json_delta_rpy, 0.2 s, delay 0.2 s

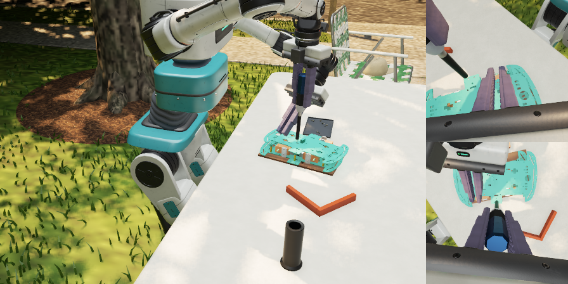R 392 -74 211, 1 1 -100, 82 -57 0, 28. L 343 -36 93, -39 -59 -71, -84 54 0, 9. Base. Camera 451 -1186 658, -25 85 -47, 96 27 -1

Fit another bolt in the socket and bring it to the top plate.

{"right": {"position": {"x": 0.8, "y": -32.6, "z": 9.0}, "rotation": {"roll": -0.3, "pitch": 0.0, "yaw": -7.7}, "grip": 0.14}, "left": {"position": {"x": 2.3, "y": 0.7, "z": 1.8}, "rotation": {"roll": 1.5, "pitch": -1.0, "yaw": 0.2}, "grip": 0.24}}
